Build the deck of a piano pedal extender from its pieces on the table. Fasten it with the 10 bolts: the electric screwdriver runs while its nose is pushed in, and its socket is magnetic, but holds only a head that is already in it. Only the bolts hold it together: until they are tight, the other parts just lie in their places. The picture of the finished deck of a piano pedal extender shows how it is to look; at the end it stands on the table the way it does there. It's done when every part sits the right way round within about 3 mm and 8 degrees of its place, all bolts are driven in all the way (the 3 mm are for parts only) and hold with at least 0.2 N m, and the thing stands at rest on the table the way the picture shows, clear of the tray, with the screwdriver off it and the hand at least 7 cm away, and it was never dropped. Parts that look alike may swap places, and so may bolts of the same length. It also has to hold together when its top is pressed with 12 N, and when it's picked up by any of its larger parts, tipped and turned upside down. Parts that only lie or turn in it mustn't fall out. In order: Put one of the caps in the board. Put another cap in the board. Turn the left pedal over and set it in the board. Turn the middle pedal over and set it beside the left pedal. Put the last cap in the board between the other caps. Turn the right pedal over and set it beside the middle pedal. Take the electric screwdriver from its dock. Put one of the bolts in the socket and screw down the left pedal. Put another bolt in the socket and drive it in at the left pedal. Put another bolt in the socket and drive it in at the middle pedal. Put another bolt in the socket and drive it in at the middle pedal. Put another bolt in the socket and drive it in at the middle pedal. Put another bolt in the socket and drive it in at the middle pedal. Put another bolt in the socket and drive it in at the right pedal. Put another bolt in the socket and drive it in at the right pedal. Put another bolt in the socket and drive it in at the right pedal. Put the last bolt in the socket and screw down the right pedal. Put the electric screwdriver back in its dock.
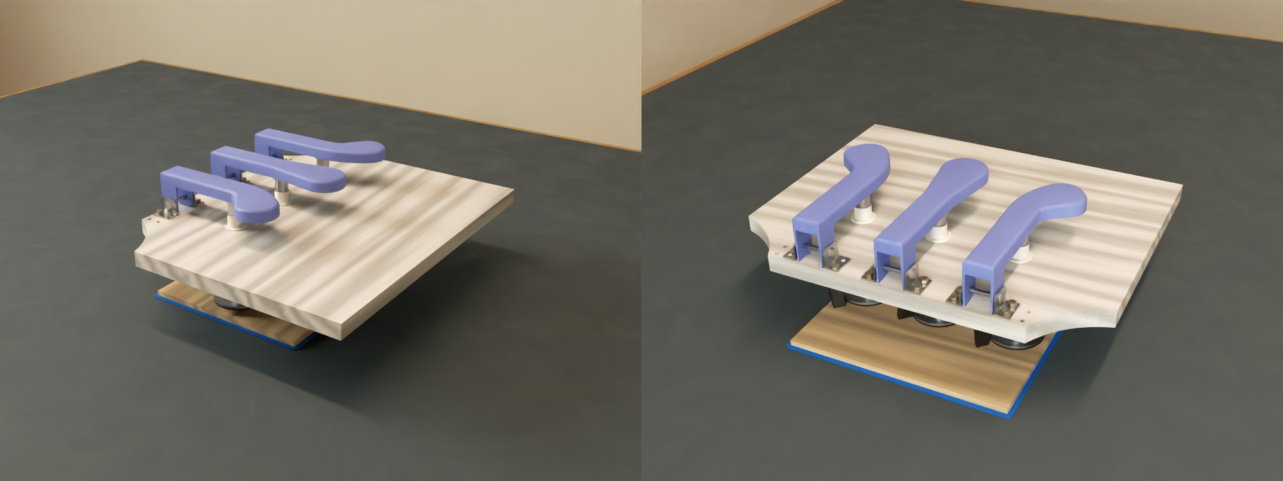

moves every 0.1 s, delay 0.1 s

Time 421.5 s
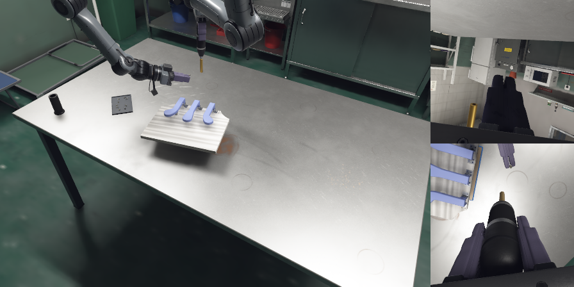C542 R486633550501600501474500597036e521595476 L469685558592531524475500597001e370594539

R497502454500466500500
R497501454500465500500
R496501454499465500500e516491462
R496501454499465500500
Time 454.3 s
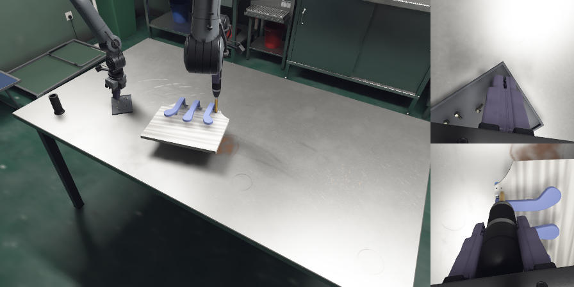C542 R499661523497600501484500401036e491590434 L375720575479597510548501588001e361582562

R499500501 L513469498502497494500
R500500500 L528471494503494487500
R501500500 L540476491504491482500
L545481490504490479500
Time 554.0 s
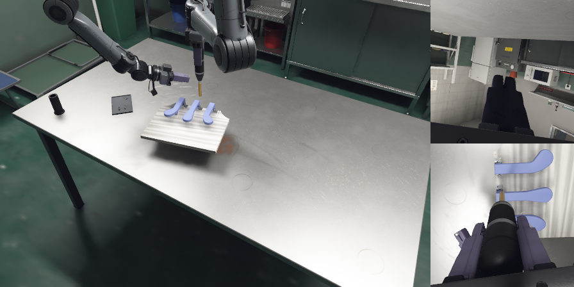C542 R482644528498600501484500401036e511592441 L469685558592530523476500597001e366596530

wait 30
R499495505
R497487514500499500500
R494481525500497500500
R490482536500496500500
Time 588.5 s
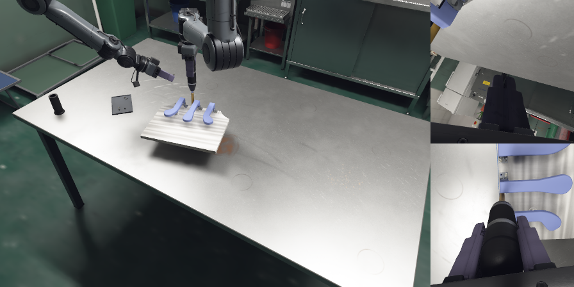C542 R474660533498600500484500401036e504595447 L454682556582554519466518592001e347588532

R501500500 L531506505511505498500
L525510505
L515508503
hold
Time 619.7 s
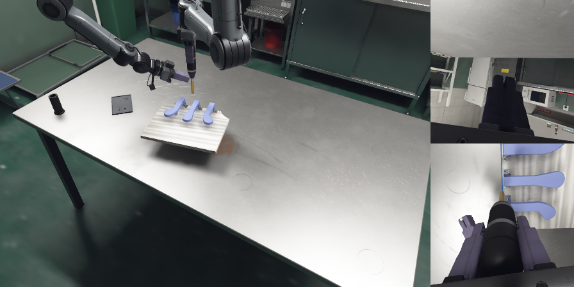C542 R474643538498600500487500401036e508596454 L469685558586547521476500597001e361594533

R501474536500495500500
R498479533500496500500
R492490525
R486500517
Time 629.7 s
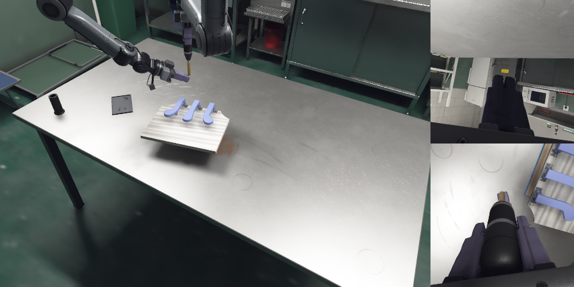C542 R469640560498600500518500402036e498598474 L468685558586547521476500597001e360594533

hold
R500499501
hold
hold
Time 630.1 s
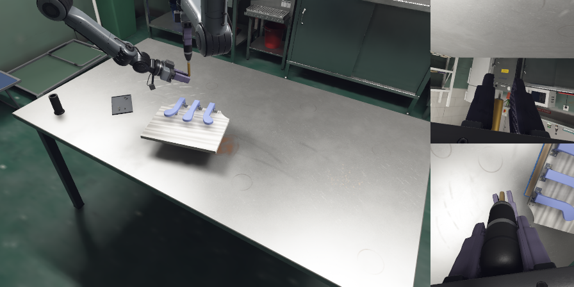C542 R469640561498600499518500402036e497598474 L468685558586547521476500597021e360594533

hold
hold
hold
hold
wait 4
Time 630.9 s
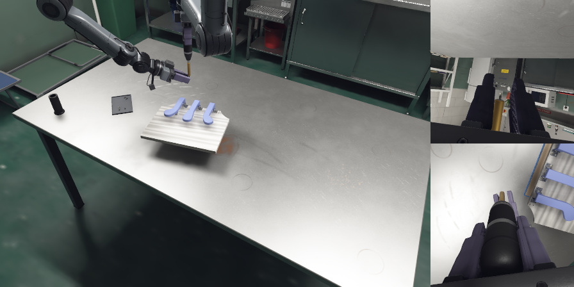C542 R469640561498600500518500402036e497598474 L468685558586547521476500597021e360594533

hold
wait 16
R501499499 L500500501500500500506
R501497492500503500500 L489501499502501502500
R502495481500506500500e511500485 L475503497505503506500
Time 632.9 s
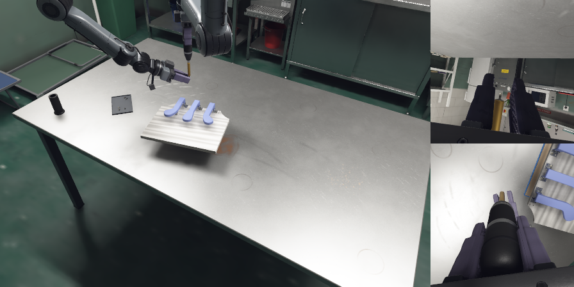C542 R469640560498600500517500402036e498598473 L468685558586547521476500597021e359593533

R503501468500510500500 L461509496510507514500
R505510459500513500500 L456514498516513521500
R505514455500515500500 L454517499517517525500e476484521
R504514455499515500500 L452517500517519526500
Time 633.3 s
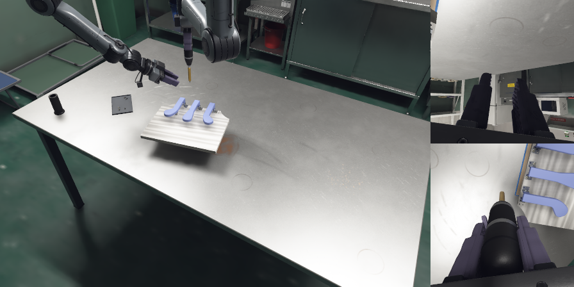C542 R471642545498600501501501400036e506597458 L450689557575563520493478597027e348587538

R504517463499512500500 L451517500515520526500
R503521474499508500500 L451517499513522526500
R502523487500504500500 L451516501511524525500
R501522497 L451516501510525525500
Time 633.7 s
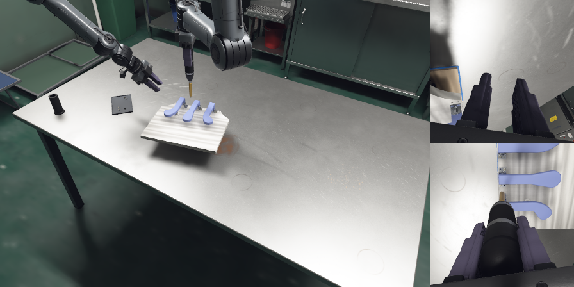C542 R472649532498600500486500401036e509595448 L431696557555582517530462588027e342583544

R500514500 L451516500508525525500
R500505500 L451515499505526524500
L451514500502527524500
L451514500500527523500
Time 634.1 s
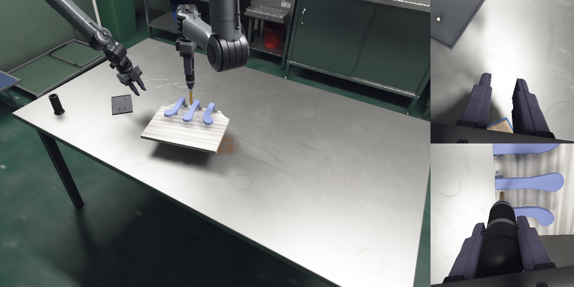C542 R472656531498600501485500401036e507595446 L406703558523597511577475559027e341577553

L458517499499524520500e512500513
L468522499498519515500
L484524500498511509500
L494524499
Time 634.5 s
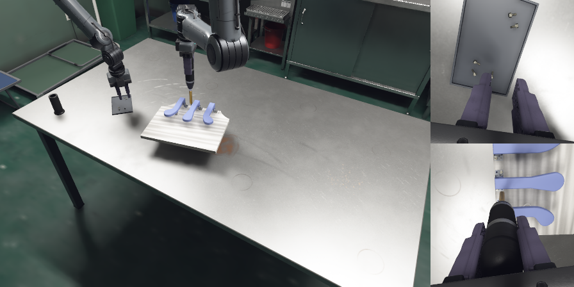C542 R472656531498600501485500401036e507595446 L390710559499600506596499530027e347580556

L500516499
L500506499
hold
hold
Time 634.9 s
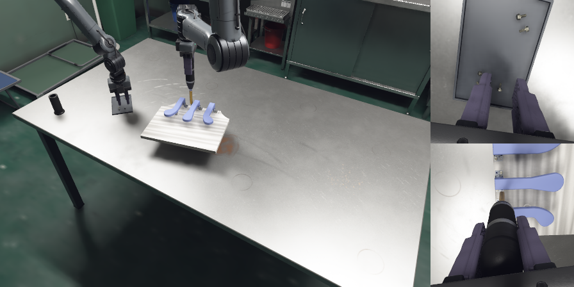C542 R472656531498600501485500401036e507595446 L390716559498600505596501528027e350582555

hold
hold
hold
hold
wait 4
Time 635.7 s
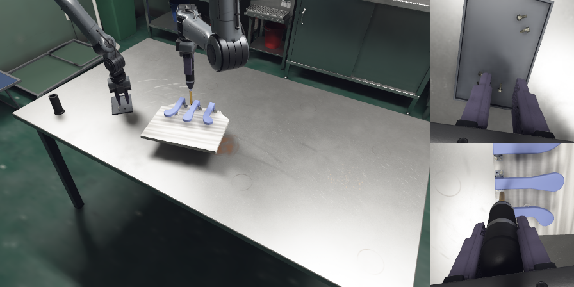C542 R472656531498600501485500401036e506595446 L389716559498600505596501529027e350582555

hold
hold
hold
hold
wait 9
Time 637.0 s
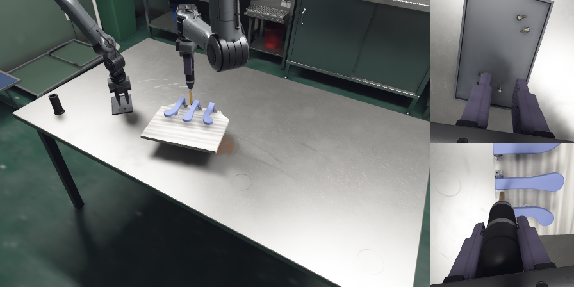C542 R472656531498600501485500401036e507595446 L389716559498600505596501529027e350582555

hold
hold
hold
hold
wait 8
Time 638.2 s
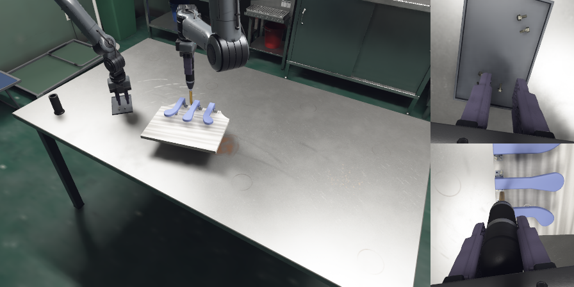C542 R472656531498600501485500401036e506595446 L389716559498600505596501529027e350582555

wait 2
R500500500 L500502500500500500481
R501504499 L500507501500501500500
R502506498 L500510500
R501504498 L501510500
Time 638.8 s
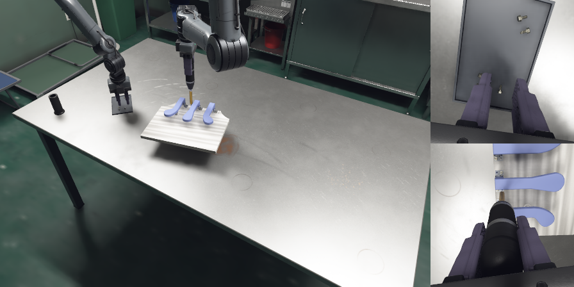C542 R472657531498600501485500401036e506595446 L389717559498600506596501528027e352583555

R500502500 L500509500
R500501501 L500506500
R501500501 L500503500
R501500500 L500502501
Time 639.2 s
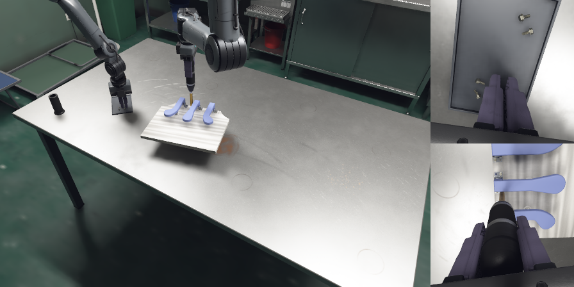C542 R472659531498600501485500401036e505595445 L389721559498600505596501528007e355585553

R501500500 L500502501
R501500500
R500500500 L501501500
R500500500
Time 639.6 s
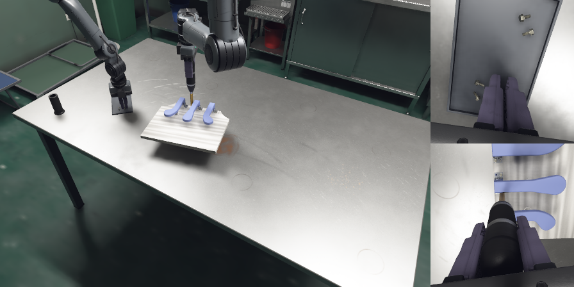C542 R473660531498600501485500401036e505594445 L389722559498600505596501528007e356585553

hold
L500502500
L500502500500500500493
hold
hold
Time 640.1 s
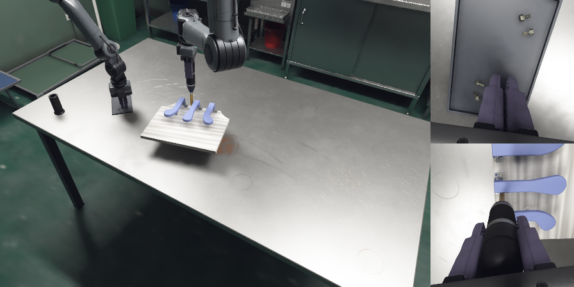C542 R473660531498600501485500401036e505594445 L389722559498600505596501528007e356585553

R500499500
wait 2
R501499500
hold
R500499500
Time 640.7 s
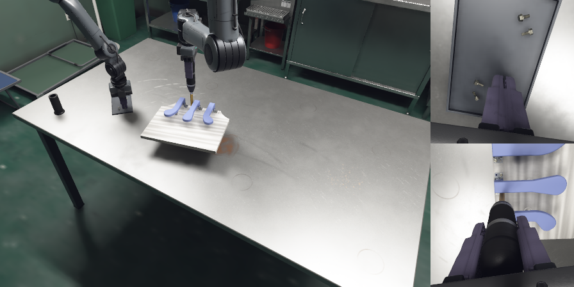C542 R473660531498600501485500401036e505594445 L389722559498600505596501528001e356585553

hold
R500499500
R500500500
hold
R500500500
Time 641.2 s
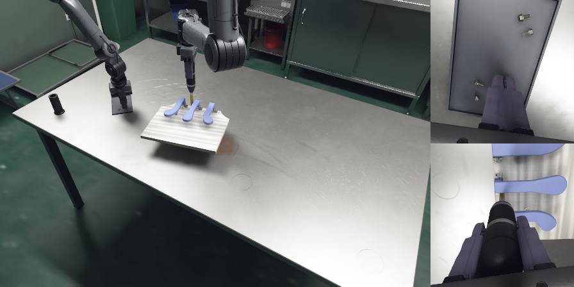C542 R473660531498600501485500401036e505595445 L389722559498600505596501528001e356585553

hold
hold
hold
hold
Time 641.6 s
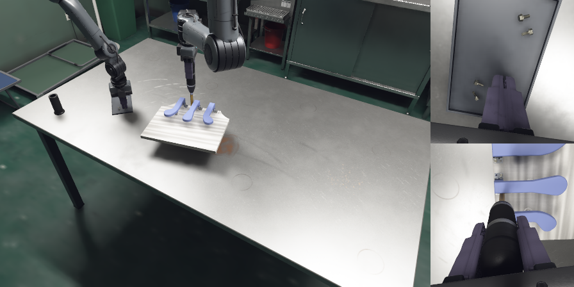C542 R473661531498600501485500401036e505595445 L389722559498600505596501528001e356585553

hold
hold
hold
hold
hold
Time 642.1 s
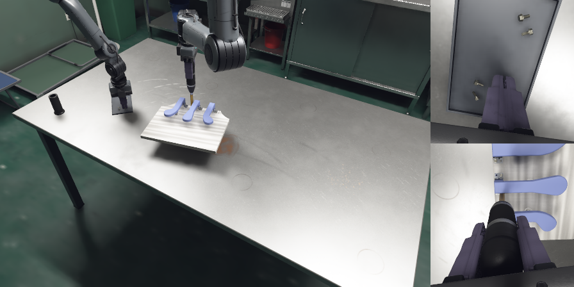C542 R473661531498600501485500401036e505595445 L389722559498600505596501528001e356585553

hold
hold
hold
hold
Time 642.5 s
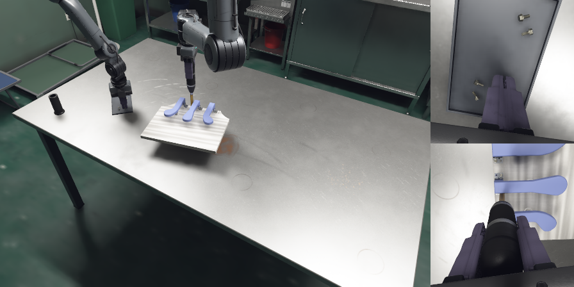C542 R473661531498600501485500401036e505595445 L389722559498600505596501528001e356585553

hold
R500499500
hold
hold
